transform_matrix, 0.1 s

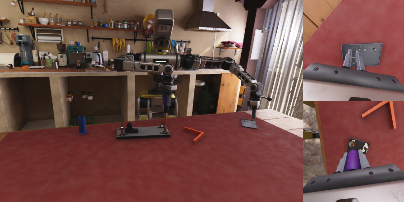R 425 14 935, 0 0 -100, 82 57 0, 30. L 306 655 811, 7 7 -100, 77 -64 1, 10. Base. Camera 1499 -140 1274, -96 6 -29, 5 100 3
right matrix: -0.574 0.819 0.002 0.425 0.819 0.573 0.002 0.014 0.001 0.003 -1.000 0.935; gripper: 0.030
left matrix: 0.635 0.769 0.067 0.306 0.766 -0.639 0.073 0.655 0.099 0.005 -0.995 0.811; gripper: 0.010
base: 0.000 0.000 0.000

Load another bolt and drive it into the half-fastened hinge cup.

right matrix: -0.574 0.819 0.002 0.425 0.819 0.574 0.002 0.014 0.001 0.002 -1.000 0.936; gripper: 0.000
left matrix: 0.634 0.770 0.066 0.305 0.767 -0.638 0.073 0.656 0.098 0.004 -0.995 0.800
